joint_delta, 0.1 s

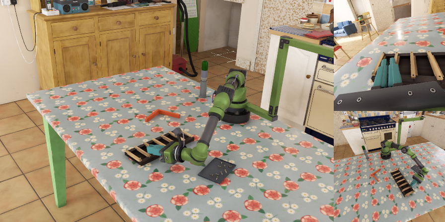R joints -35 80 -10 43 -100 106 -91, 582 107 56, 37 -91 -20, -93 -38 -1, 6. Camera 1245 1129 814, -53 -73 -43, -82 58 2

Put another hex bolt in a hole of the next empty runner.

R500506499496499499500494
